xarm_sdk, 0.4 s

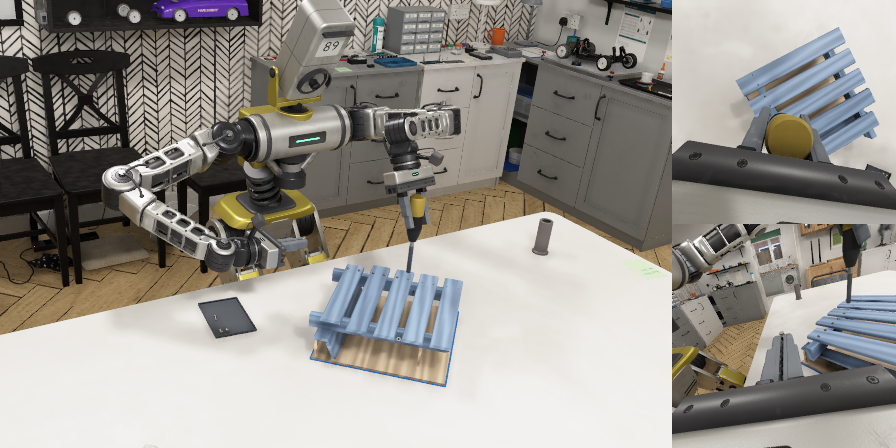R 360 -175 154, 4 100 -7, 100 -4 0, 2. L 544 15 249, 43 1 -90, -1 -100 -1, 36. Base. Camera 1645 -1066 944, -72 55 -42, 58 81 7
right.set_servo_cartesian([360.3, -174.7, 154.3, 179.8, -85.8, 88.0])
right.set_gripper_position(14)
left.set_servo_cartesian([544.5, 15.0, 248.7, -179.4, -25.6, -0.5])
left.set_gripper_position(279)
base.move(0.0, 0.0, 0.0)

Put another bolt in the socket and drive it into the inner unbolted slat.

right.set_servo_cartesian([360.1, -174.8, 154.0, 179.7, -85.8, 88.0])
right.set_gripper_position(0)
left.set_servo_cartesian([507.4, -25.9, 282.0, -179.8, -25.8, -10.3])
left.set_gripper_position(203)
base.move(0.0, 0.1, 0.0)
